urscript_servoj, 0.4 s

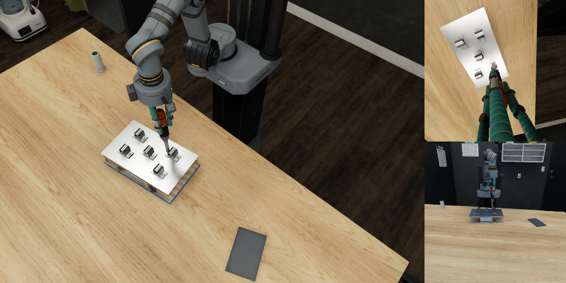R joints -19 1 7 99 -25 88 52, 496 148 240, 0 2 -100, -87 -50 -1, 33. Torso joints 666. Base. Camera 866 693 1080, -42 -38 -83, -67 74 0
servoj([-0.3294, 0.0213, 0.1164, 1.7297, -0.4310, 1.5346, 0.9038])
rq_move(190)
set_torso([0.666])
set_base([0.000, 0.000, 0.0000])

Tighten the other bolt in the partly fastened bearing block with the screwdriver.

servoj([-0.3299, 0.0233, 0.1190, 1.7426, -0.4221, 1.5156, 0.9092])
rq_move(255)
